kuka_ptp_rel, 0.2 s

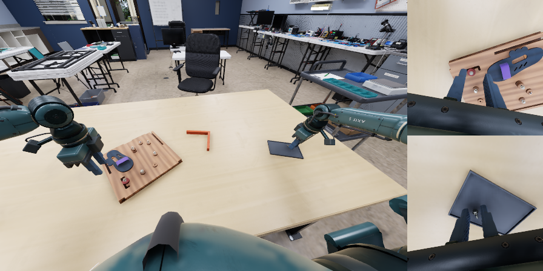R joints 88 73 -109 72 -80 62 157, 469 -542 29, 15 5 -99, -32 95 0, 21. L joints 100 57 -103 108 94 -84 140, 442 261 132, 0 0 -100, 100 -1 0, 32. Torso joints 330. Base. Head -12 42. Camera 111 -18 505, 73 -16 -67, -21 -98 0

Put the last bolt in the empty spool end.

R: PTP_REL {A1 -0.84, A2 -0.67, A3 -0.48, A4 -0.69, A5 0.48, A6 -1.14, A7 0.09}
